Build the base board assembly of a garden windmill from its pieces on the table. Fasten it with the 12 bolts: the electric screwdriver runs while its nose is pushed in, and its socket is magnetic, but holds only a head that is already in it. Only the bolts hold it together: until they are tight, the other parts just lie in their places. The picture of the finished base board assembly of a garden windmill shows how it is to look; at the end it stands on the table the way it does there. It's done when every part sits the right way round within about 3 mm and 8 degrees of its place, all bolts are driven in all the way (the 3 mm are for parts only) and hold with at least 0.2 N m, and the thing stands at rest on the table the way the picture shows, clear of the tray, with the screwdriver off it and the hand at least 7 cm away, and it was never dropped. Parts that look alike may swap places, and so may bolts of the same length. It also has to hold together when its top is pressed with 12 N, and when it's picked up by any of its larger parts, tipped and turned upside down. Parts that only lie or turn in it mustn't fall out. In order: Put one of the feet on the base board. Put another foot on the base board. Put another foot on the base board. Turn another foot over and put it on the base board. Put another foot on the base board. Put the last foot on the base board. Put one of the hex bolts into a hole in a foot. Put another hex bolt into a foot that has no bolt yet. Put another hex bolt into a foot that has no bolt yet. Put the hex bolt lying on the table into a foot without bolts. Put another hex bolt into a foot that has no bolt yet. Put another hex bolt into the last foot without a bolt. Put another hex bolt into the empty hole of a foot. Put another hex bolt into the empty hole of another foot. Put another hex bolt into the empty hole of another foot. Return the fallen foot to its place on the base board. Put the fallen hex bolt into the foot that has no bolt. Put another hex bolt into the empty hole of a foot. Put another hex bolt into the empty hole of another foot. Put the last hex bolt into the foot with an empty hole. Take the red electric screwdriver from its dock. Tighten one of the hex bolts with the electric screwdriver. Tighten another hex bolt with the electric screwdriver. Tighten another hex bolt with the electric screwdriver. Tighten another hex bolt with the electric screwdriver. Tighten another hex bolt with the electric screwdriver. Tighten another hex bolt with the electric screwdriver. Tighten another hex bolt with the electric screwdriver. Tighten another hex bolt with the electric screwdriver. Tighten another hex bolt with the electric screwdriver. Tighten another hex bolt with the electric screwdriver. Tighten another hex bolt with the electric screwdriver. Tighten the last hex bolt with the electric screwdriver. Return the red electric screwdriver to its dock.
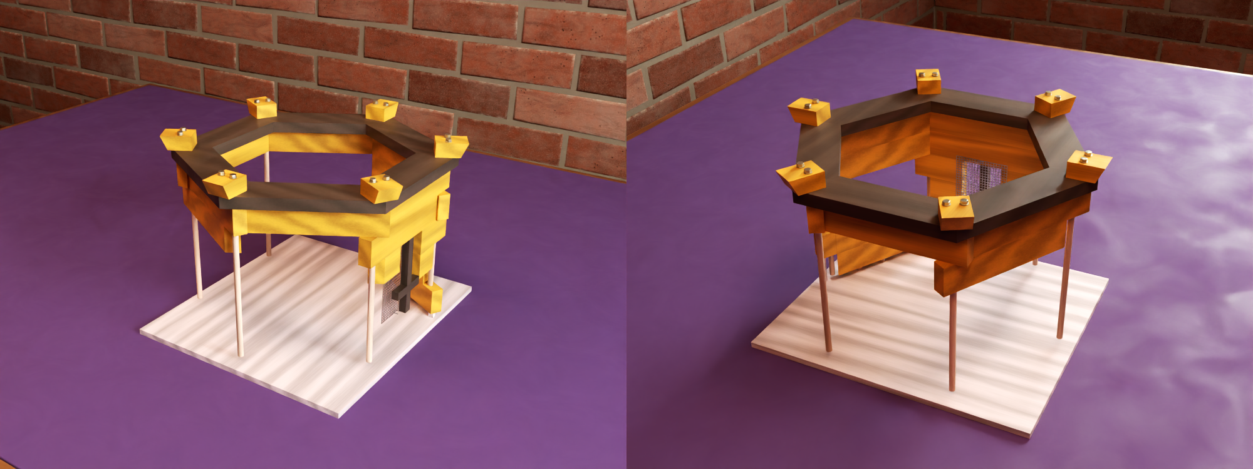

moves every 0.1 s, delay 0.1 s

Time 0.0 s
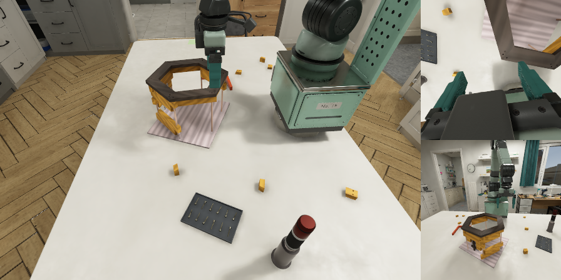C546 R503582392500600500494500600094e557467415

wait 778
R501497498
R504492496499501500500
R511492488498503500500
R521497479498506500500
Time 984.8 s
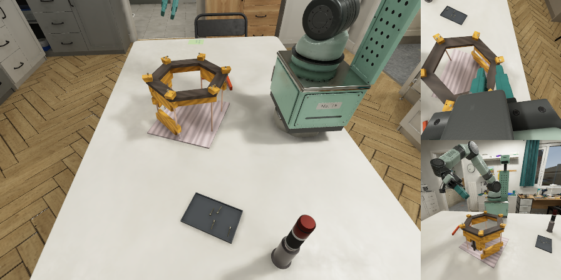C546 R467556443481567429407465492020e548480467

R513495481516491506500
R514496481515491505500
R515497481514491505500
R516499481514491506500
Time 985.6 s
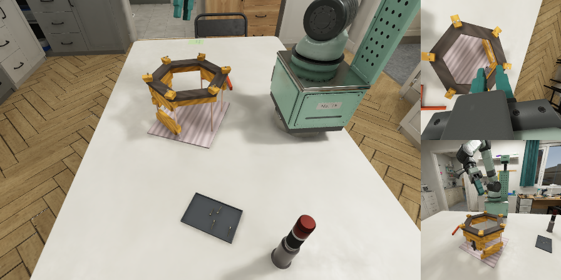C546 R481554426482590460422462450020e563465443

R521505479513488505500
R521505479513488505500
R521507480512488505500
R521508480512487505500
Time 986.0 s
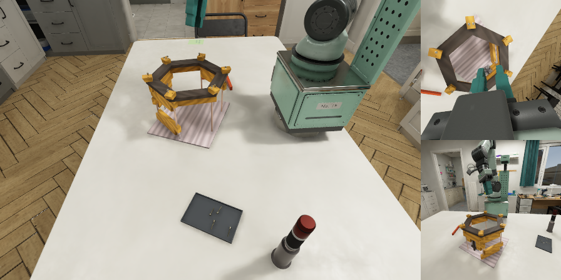C546 R490556416481595475436469430020e572462433

R520509480512487505500
R519509480511487504500
R518510480511486504500
R517511479511485504500
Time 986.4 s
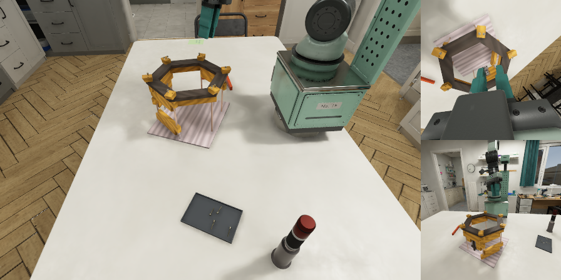C546 R500561406477597490456481412020e581461425

R515512478511486503500
R512512478510486503500
R510515477509485503500
R508517475509484503500
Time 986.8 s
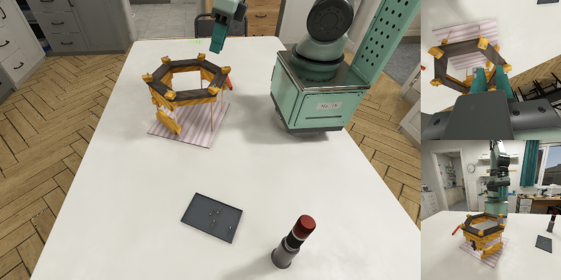C546 R505566398474597499475492404020e581461423

R506518474509485502500
R504519472509484502500
R502519471508484501500
R501520469507483501500
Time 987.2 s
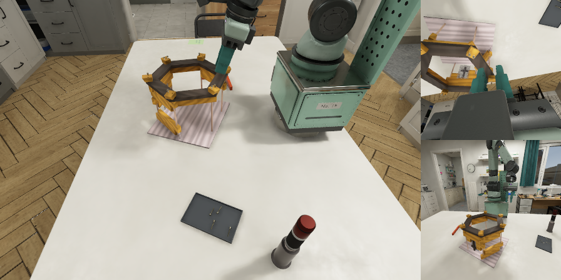C546 R507574386471596505499505400020e569462425

R498521467507483501500
R497521466507484500500
R497522464506483499500
R497523462505482499500
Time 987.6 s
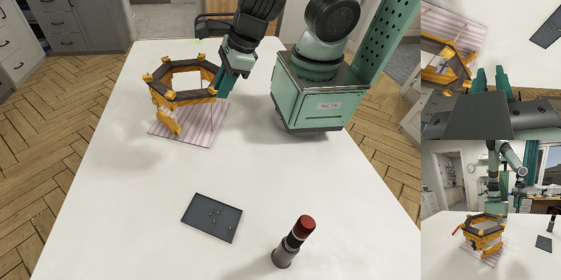C546 R506583371470595508524516404020e551469420

R498524462505483499500
R499525461505483498500
R498525461504483497500
R498526460503482497500
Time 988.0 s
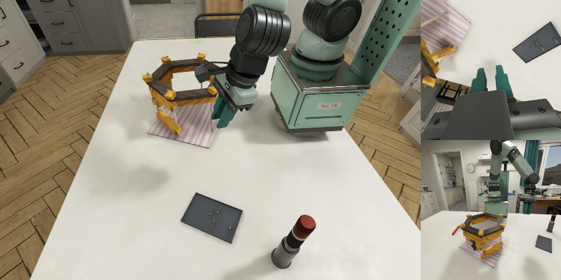C546 R505594354470595508549522415020e535480408

R500526462503482497500
R502526463503482496500
R503527464502482495500
R503526467501483495500
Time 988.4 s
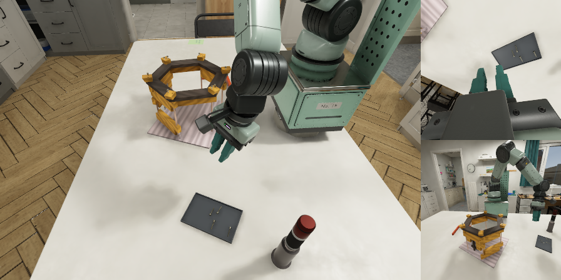C546 R505606337474597505571522433020e525493397

R505526469501483495500
R506526472500483494500
R507528473500483494500
R507528476500483494500
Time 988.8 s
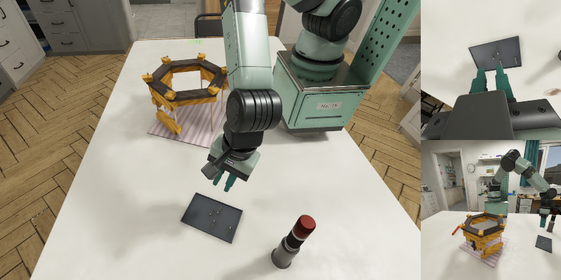C546 R507618324482598501587516454020e518507388

R509529478499483493500
R509528482498484493500
R508527485498485493500
R506526488499487494500
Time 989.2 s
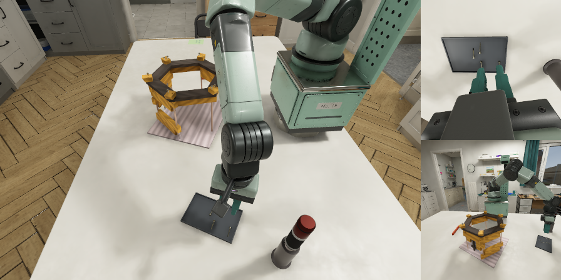C546 R511630315493600496597506478020e514522383

R503523492499491495500e493527498
R502519495499495497500
R501515497
R501510498
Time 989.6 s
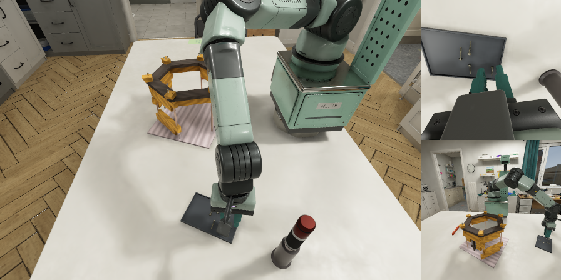C546 R513640312500600495599500490020e511534381

hold
R500501500
hold
hold
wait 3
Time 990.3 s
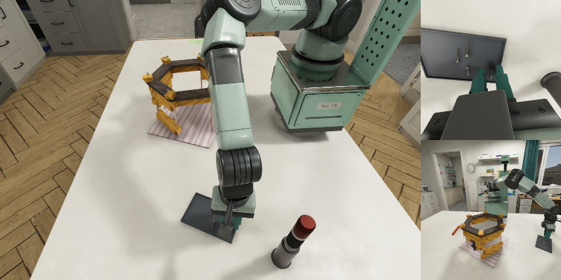C546 R513642311499600494599500489020e511535381

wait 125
R500500500500500500491
R500502500
R500506500
R500508500
R500507500
R499505500
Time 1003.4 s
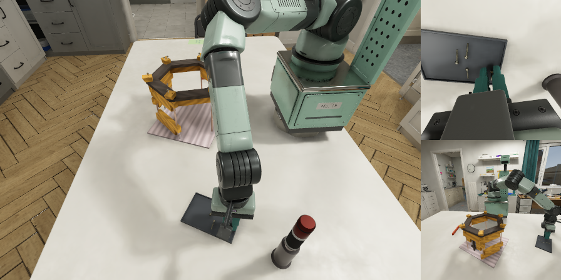C546 R513644311499600494599500489011e511537380

R498503501
R498501501
R498500501
hold
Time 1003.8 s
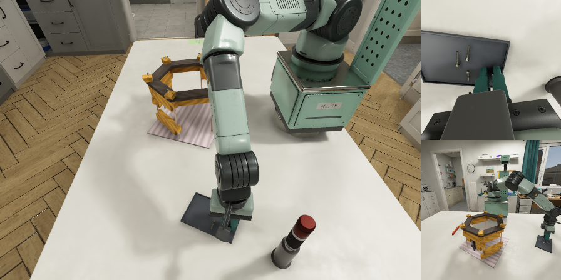C546 R512645312499600494599500489011e511538380

R499501500
R500502500
R500503500
hold
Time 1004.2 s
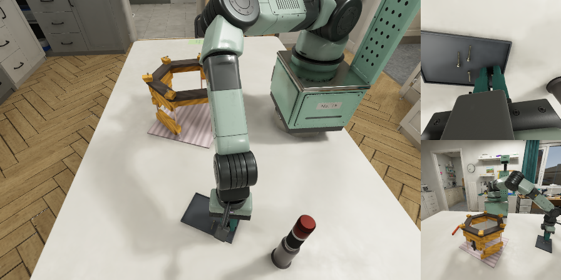C546 R512646312499600494599500489011e511538380

R500501500
R500500500500500500489
hold
hold
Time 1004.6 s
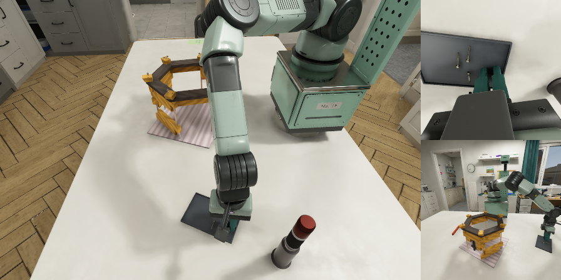C546 R512646312499600495599500489010e511538380

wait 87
R500499500
R500493500
R500487501
R499485502500504501500
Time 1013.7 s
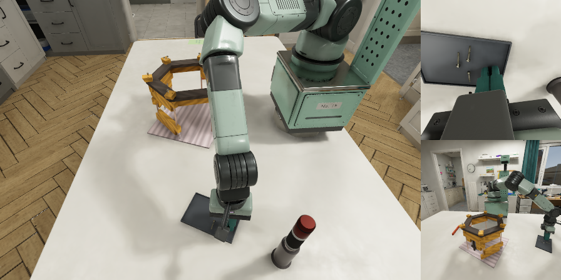C546 R512645312499600494599500489006e511538380

R499487503500509503500
R498489503500514505500e505484498
R498491503500516506500
R498492504499517506500
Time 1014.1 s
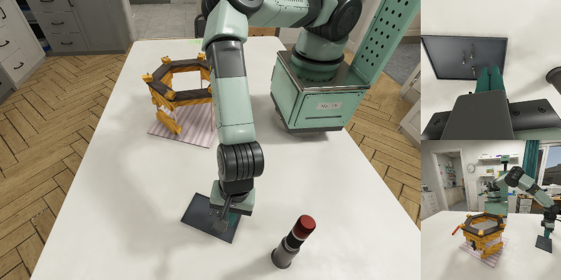C546 R511639313494600495597504477006e512531381

R498491505498517506500
R498492506499517506500
R498492505499517506500
R497492505498517506500
